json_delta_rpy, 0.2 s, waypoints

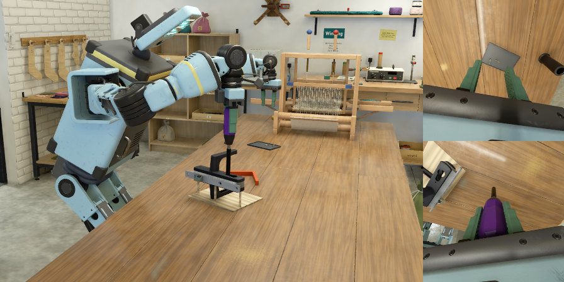R 532 -350 326, 0 0 -100, 50 -87 0, 34. L 522 615 237, 0 -1 -100, -95 31 0, 42. Base. Camera 816 -1731 637, -23 94 -24, 97 24 1

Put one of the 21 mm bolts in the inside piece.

{"right": {"position": {"x": -0.7, "y": 0.0, "z": 1.4}, "grip": 0.00}, "left": {"position": {"x": -0.6, "y": 0.0, "z": 0.3}}, "base": {"forward": 5.2, "left": 19.4, "turn_left": 0.0}}
